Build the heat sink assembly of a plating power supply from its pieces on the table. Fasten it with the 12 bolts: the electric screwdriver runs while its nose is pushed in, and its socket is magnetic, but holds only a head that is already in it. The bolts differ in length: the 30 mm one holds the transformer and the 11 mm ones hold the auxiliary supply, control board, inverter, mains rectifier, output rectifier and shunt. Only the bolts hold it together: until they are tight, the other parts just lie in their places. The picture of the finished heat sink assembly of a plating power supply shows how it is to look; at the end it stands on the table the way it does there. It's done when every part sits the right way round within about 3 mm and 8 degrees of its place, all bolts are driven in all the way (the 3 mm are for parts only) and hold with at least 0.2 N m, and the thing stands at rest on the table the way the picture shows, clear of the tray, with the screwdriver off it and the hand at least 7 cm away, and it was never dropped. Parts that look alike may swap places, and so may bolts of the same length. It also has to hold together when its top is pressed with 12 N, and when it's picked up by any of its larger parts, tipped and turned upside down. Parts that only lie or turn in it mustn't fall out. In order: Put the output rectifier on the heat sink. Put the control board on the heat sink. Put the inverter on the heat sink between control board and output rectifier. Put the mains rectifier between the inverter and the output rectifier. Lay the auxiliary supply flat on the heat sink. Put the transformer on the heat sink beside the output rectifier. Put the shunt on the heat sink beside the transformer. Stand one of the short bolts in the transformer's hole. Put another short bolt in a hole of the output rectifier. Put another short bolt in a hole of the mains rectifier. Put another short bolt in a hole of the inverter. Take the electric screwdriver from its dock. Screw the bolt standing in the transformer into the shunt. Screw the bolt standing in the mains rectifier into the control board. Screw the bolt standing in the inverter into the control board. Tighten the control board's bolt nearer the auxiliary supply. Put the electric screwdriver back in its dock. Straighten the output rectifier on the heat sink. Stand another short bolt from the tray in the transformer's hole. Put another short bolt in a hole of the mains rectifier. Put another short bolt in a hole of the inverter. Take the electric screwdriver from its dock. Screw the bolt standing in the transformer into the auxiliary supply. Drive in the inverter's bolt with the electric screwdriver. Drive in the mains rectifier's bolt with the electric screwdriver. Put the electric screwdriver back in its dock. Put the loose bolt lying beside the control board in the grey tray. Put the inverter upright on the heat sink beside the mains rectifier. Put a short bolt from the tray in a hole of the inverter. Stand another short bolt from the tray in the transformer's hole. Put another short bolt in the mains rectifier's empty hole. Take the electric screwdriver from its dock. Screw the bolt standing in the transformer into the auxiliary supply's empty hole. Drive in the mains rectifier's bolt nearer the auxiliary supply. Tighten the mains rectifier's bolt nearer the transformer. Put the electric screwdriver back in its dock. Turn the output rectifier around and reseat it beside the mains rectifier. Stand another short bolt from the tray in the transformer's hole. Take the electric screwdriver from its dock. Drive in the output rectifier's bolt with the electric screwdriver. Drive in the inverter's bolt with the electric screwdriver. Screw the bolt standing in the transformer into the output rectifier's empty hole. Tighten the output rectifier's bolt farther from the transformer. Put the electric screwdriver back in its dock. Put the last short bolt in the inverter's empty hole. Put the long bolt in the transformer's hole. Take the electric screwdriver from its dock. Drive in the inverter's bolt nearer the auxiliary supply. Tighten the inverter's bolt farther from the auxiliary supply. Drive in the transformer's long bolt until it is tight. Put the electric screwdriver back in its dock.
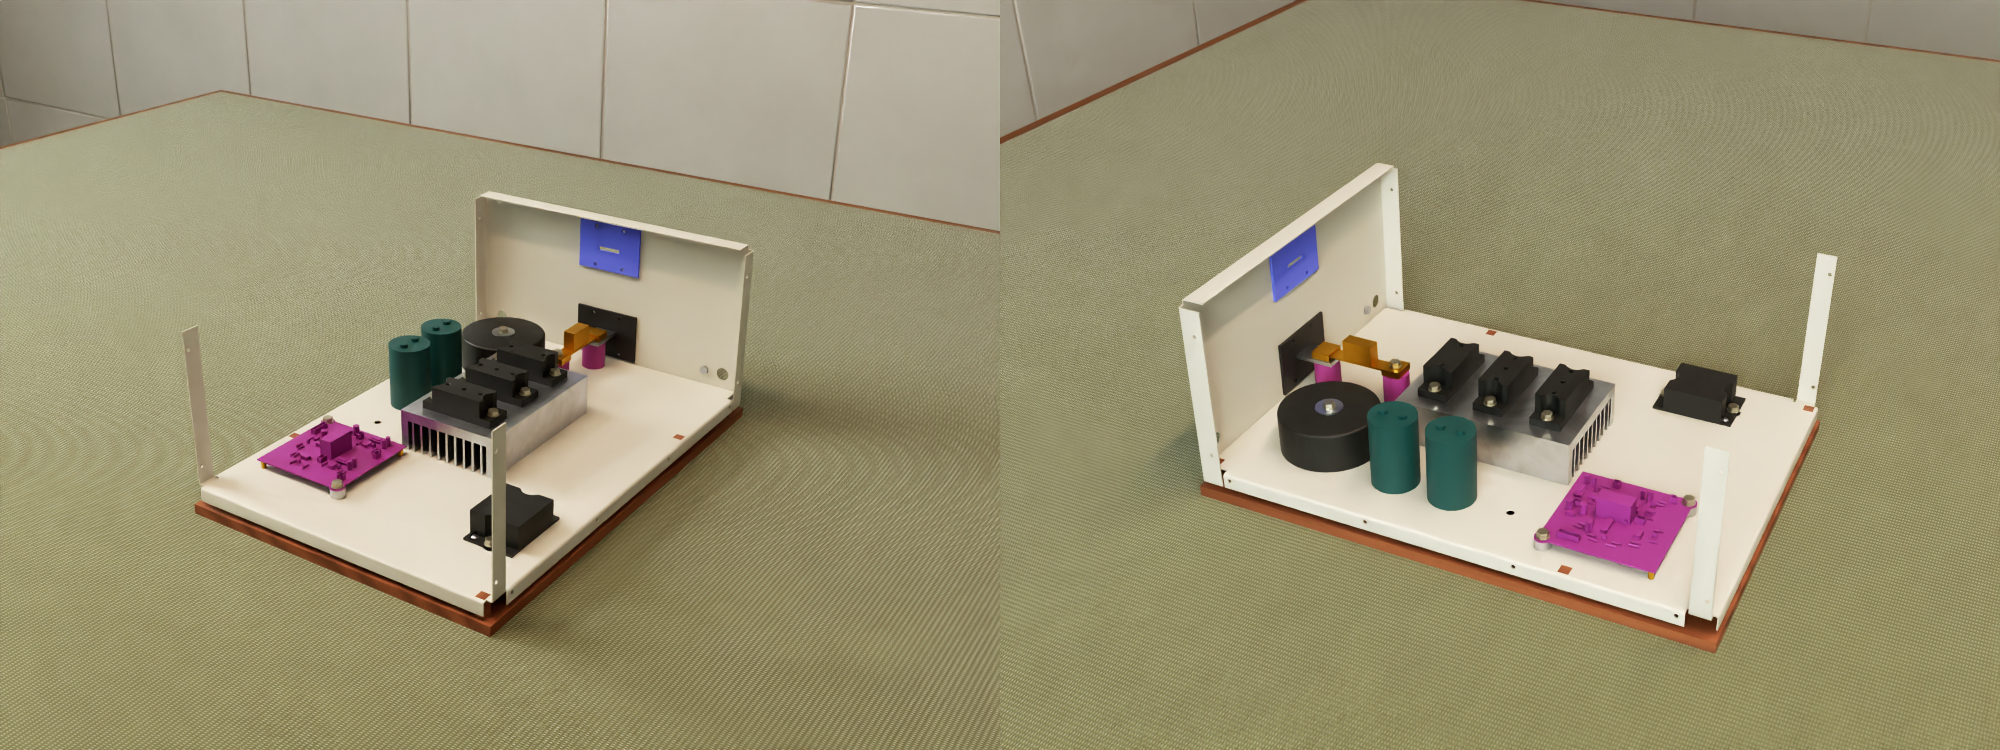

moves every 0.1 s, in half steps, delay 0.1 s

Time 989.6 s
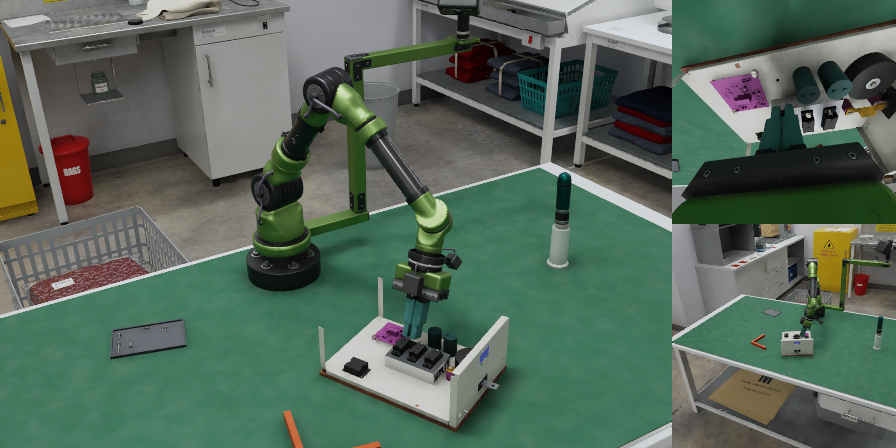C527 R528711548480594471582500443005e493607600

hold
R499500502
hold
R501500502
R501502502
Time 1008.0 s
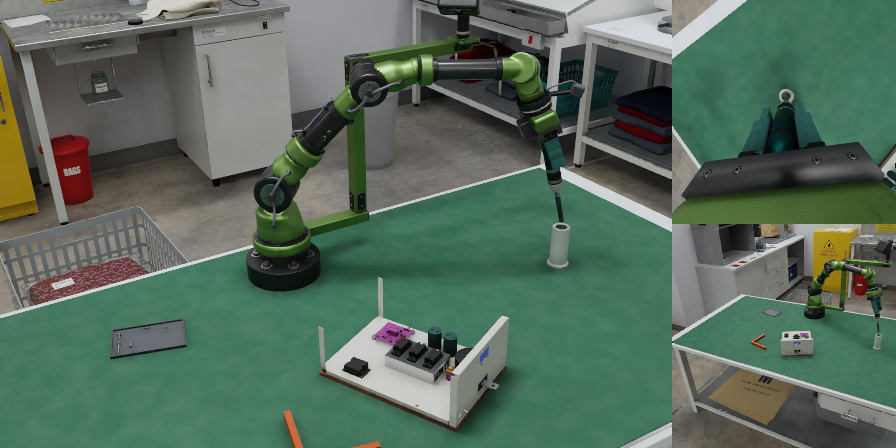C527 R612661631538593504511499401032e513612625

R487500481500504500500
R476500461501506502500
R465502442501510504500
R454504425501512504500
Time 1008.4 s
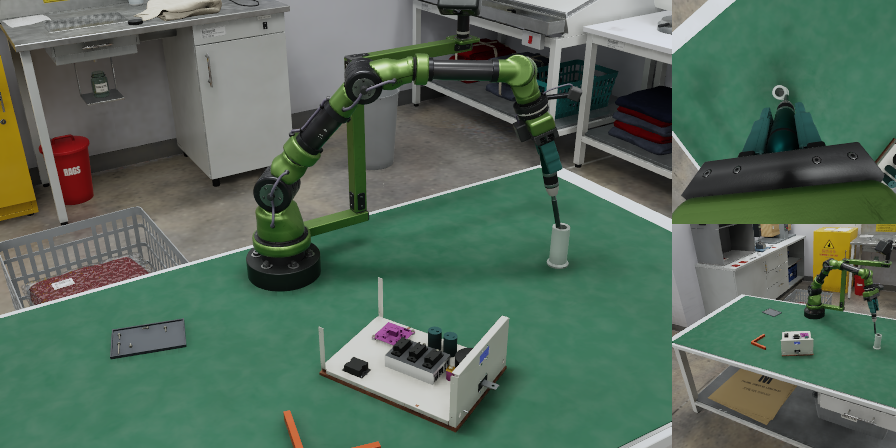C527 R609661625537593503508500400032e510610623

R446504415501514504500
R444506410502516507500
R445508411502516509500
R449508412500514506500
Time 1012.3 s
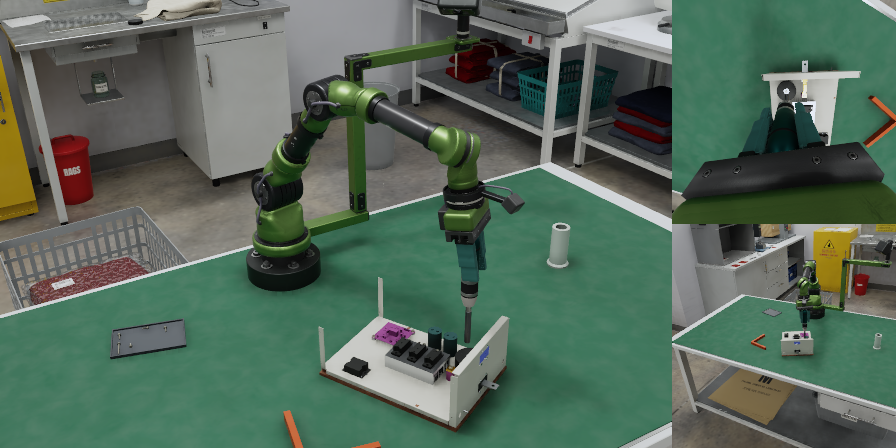C527 R555671535514599493456500410032e493609596

R507524496
R504516495
R501508496
hold
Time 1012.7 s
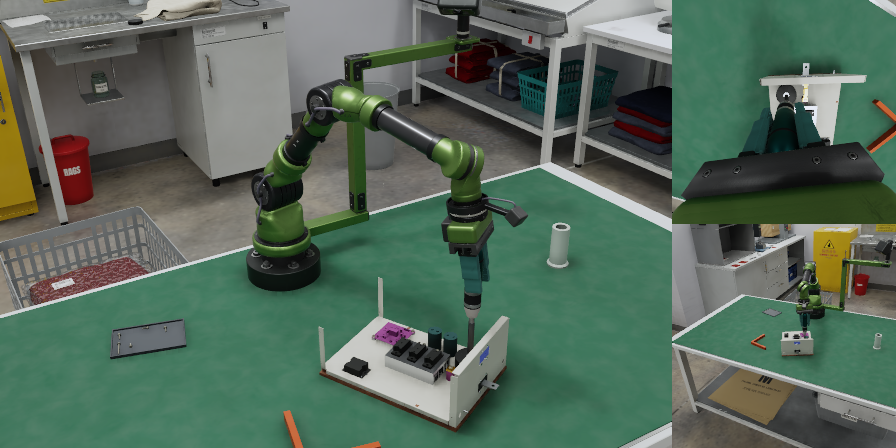C527 R556676534514599493456500410032e495611594

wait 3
R499498502
R499498504
hold
hold
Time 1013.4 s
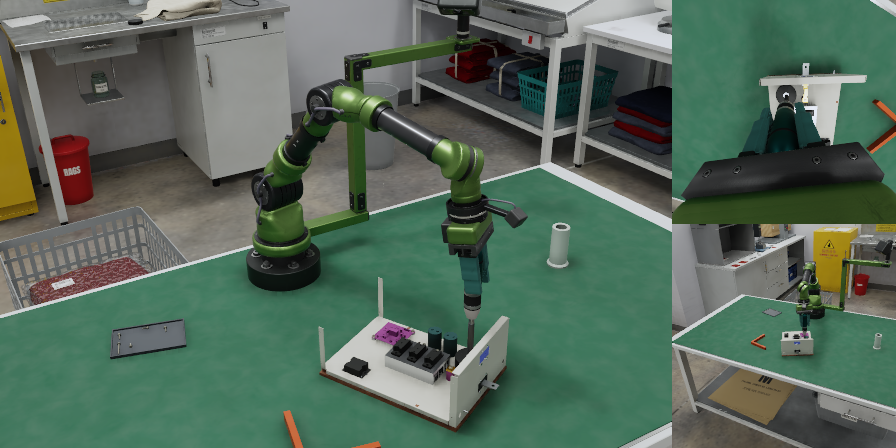C527 R556676534514599493456500410032e495610594

R499498502
hold
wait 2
R500502500
R500506500
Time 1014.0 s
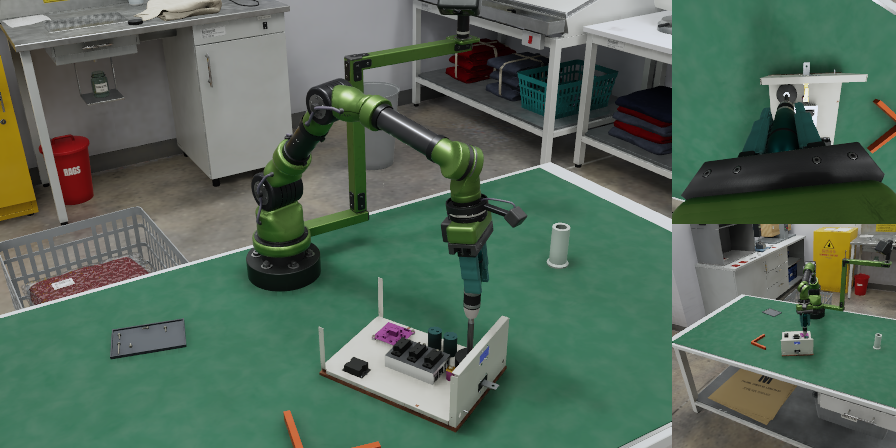C527 R556676534514599493456500410032e495610594

R500508500
R500506500
R500506500
hold
R500504500
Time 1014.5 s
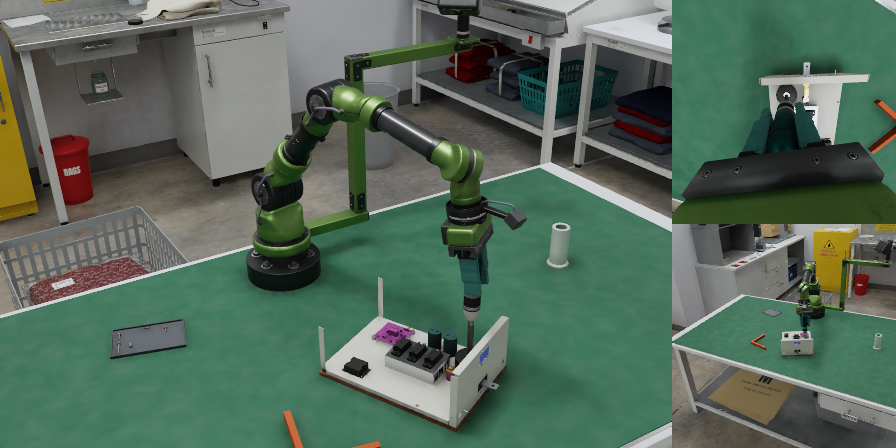C527 R556677534514599493456500410032e495610594

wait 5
R500506500
R501508498
R501510498
R501510498
hold
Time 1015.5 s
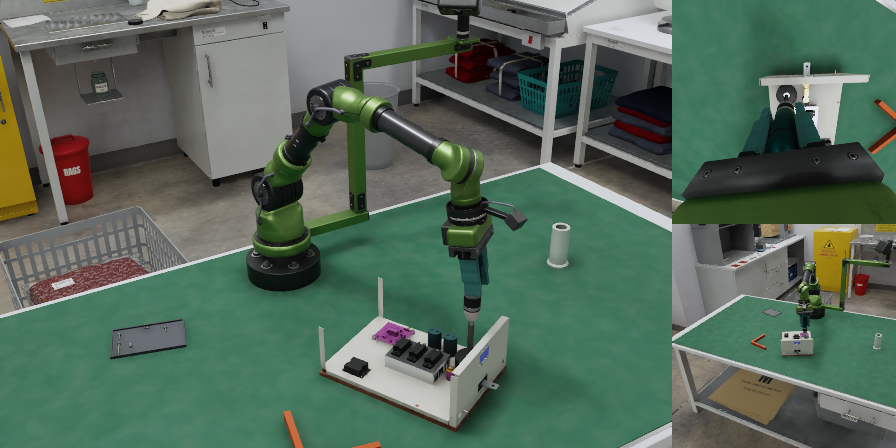C527 R556677534514599494456500410032e495611594

hold
hold
hold
hold
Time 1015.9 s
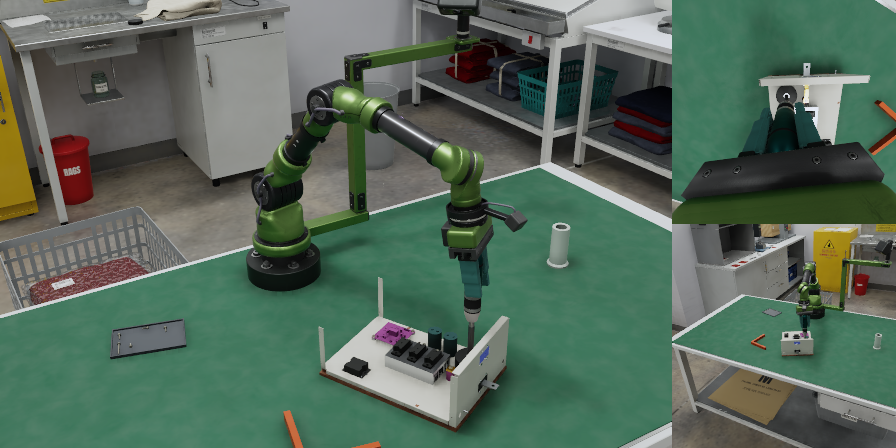C527 R556678534514599493456500410032e495611594

R500504500
R499504502
hold
R499506502
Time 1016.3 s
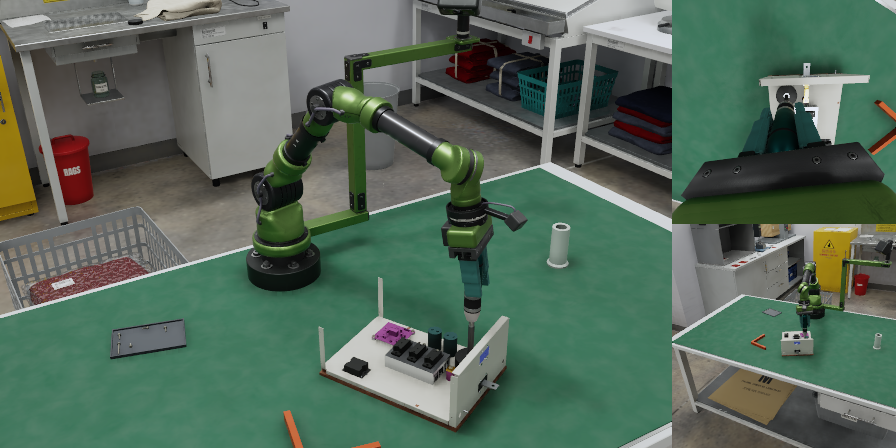C527 R556678534514599493456500410032e495611594

R498506501
hold
R498506499
hold
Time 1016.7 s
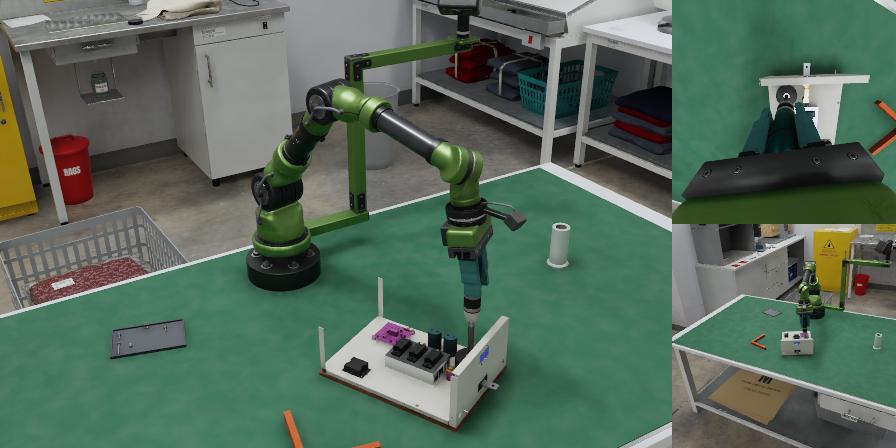C527 R556678534514599493456500410032e494610594

R501506498
hold
hold
R500504500
R500502500
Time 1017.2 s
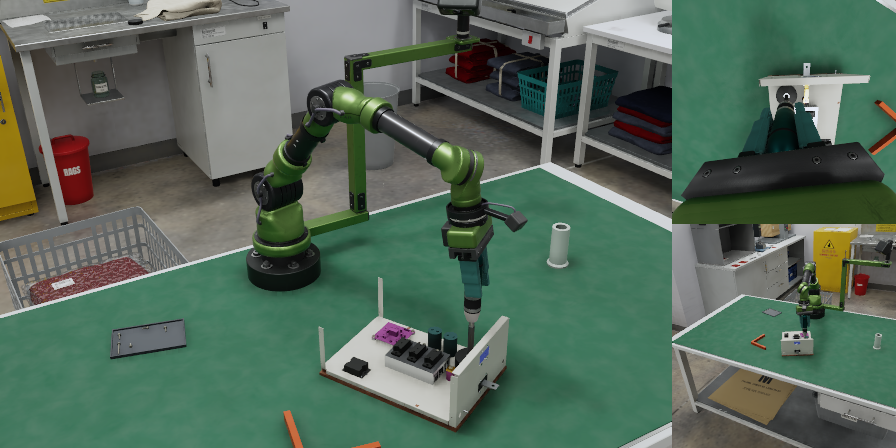C527 R556678534514599494456500410032e495611594

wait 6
R500502500
hold
R498498501
R498494499
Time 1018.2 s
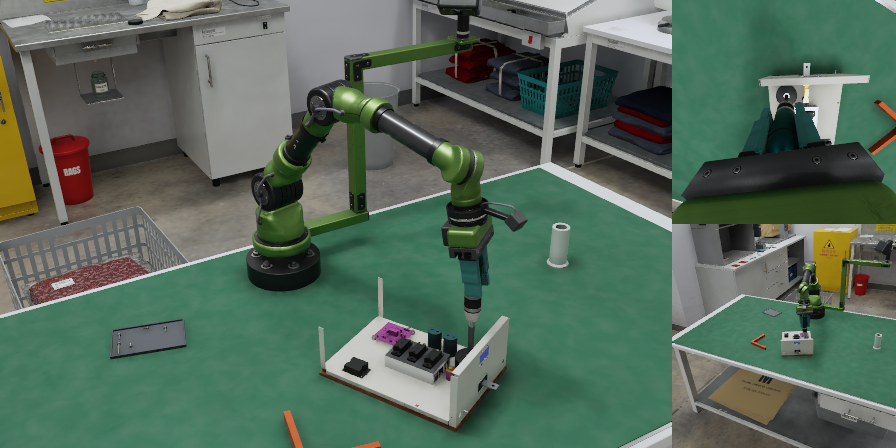C527 R556678534514599493456500410032e495611594

R498488499
R500480500
R500472500
R499472502
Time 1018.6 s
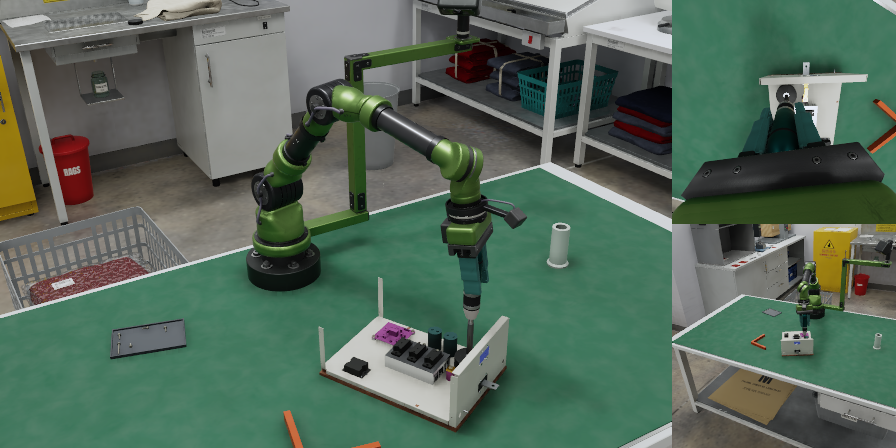C527 R556676534514599493456500410032e495610594

R498476501
R495482503
R491486503
R491488502
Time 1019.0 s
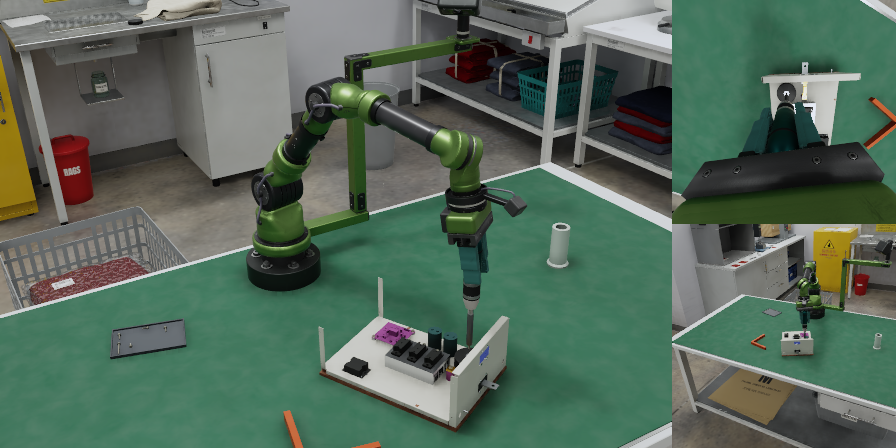C527 R555671535514599493456500410032e494610595

R495490503502498499500
R498494501
R500498500500500500500
hold
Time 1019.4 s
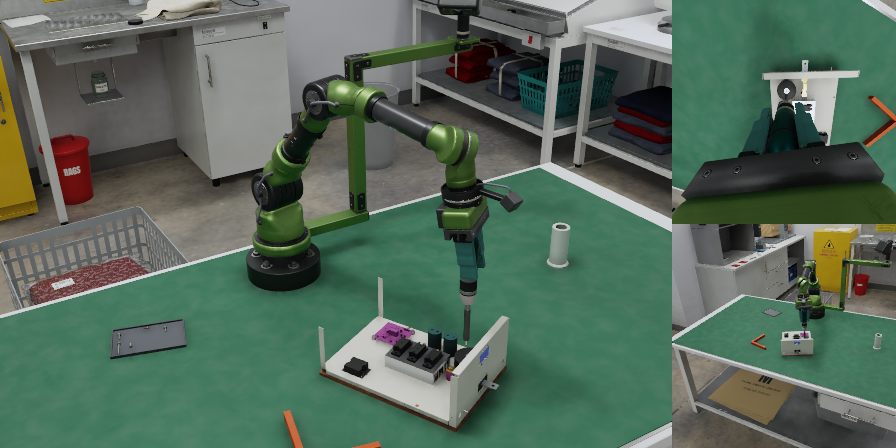C527 R554669535515599494456501410031e493609596

hold
hold
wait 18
R498498501
R491496502
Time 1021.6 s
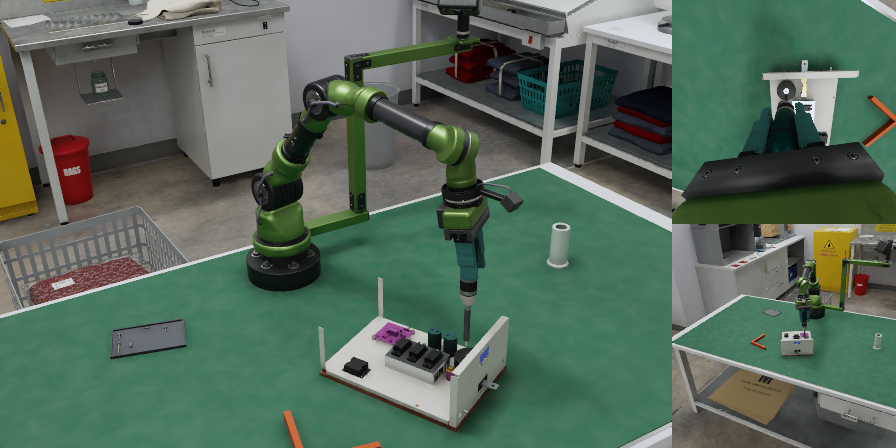C527 R554669535514599494456501410031e493609596

R481492501
R462488501
R441486501
R424484502
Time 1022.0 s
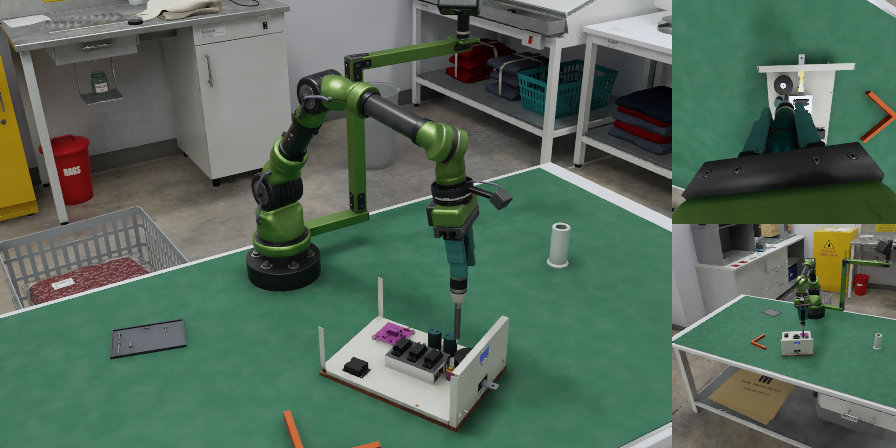C527 R548668535514599494456501410032e490606597

R415486506
R413492505
R415498506
R415500504
